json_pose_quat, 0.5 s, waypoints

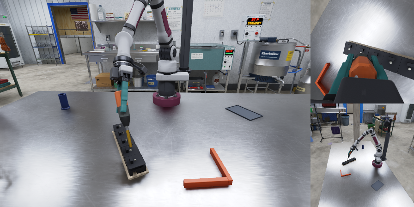R 441 -150 916, 54 1 -84, -70 -55 -46, 33. Camera 896 -5 1137, -91 -7 -40, -7 100 -1
{"arm": {"position": [0.441, -0.150, 0.916], "rotation": [0.139, -0.846, 0.452, -0.245], "gripper": 0.033}}

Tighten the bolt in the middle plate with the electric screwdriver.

{"arm": {"position": [0.442, -0.152, 0.929], "rotation": [0.084, -0.812, 0.539, -0.206], "gripper": 0.000}}
